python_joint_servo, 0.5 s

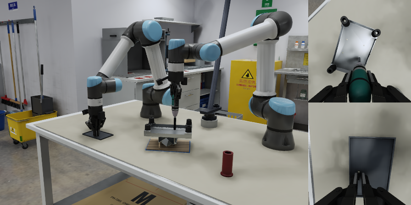R joints -8 20 119 139 90 -103, 575 -360 28, 0 0 -100, -100 -9 0, 8. L joints 37 4 106 109 90 -2, 377 13 218, -1 -1 -100, -62 -78 1, 35. Camera 1437 778 503, -74 -63 -22, -65 76 0
right.servo_j([-0.144, 0.343, 2.082, 2.429, 1.574, -1.801])
right.gripper.move(0.008)
left.servo_j([0.643, 0.064, 1.842, 1.907, 1.563, -0.030])
left.gripper.move(0.035)

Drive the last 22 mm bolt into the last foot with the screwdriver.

right.servo_j([-0.144, 0.347, 2.084, 2.435, 1.574, -1.800])
right.gripper.move(0.009)
left.servo_j([0.644, 0.068, 1.848, 1.915, 1.565, -0.028])
left.gripper.move(0.025)
